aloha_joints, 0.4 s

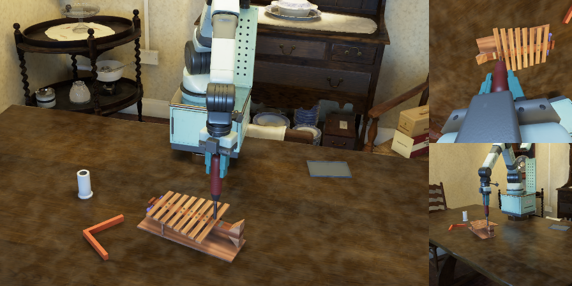R joints -28 32 -13 106 9 42 24, 453 114 235, 3 0 -100, -25 -97 -1, 32. Camera 1684 339 1072, -84 -16 -51, -21 98 4
[-0.483, 0.561, -0.222, 1.847, 0.161, 0.728, 0.425, 0.34]

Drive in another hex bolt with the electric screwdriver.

[-0.482, 0.561, -0.221, 1.847, 0.162, 0.728, 0.424, 0.00]
